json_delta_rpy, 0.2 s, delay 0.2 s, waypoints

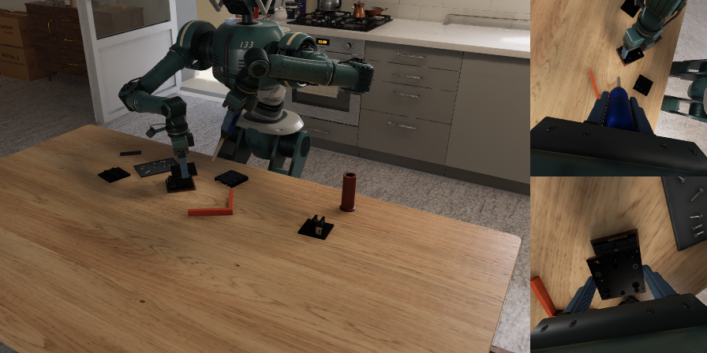R 410 6 824, -5 5 -100, -68 -73 0, 80. L 439 223 1034, -1 -46 -89, -99 -14 8, 35. Base. Camera 1525 1064 1551, -74 -49 -45, -55 83 0

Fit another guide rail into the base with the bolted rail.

{"right": {"position": {"x": -0.3, "y": -1.4, "z": -8.0}, "rotation": {"roll": 0.0, "pitch": -0.1, "yaw": 0.0}, "grip": 0.63}, "left": {"position": {"x": -0.7, "y": -0.7, "z": 1.0}, "rotation": {"roll": -0.1, "pitch": 0.0, "yaw": 0.0}, "grip": 0.00}, "base": {"forward": 0.0, "left": -0.4, "turn_left": 0.0}}
